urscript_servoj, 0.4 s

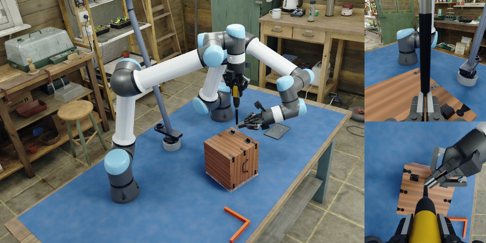R joints 40 13 60 73 90 130, 416 49 451, 0 0 -100, 100 -2 0, 29. L joints 7 23 86 42 45 16, 435 65 269, -74 -62 -26, -64 76 0, 2. Camera 1166 -1089 1183, -59 60 -54, 75 65 -10
servoj([0.6899, 0.2310, 1.0434, 1.2765, 1.5670, 2.2771]) # right
rq_move(167) # right
servoj([0.1247, 0.4030, 1.5058, 0.7246, 0.7808, 0.2803]) # left
rq_move(250) # left

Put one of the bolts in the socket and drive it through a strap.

servoj([0.6899, 0.2308, 1.0434, 1.2766, 1.5670, 2.2759]) # right
rq_move(197) # right
servoj([0.1273, 0.4074, 1.4990, 0.7203, 0.7866, 0.2774]) # left
rq_move(208) # left
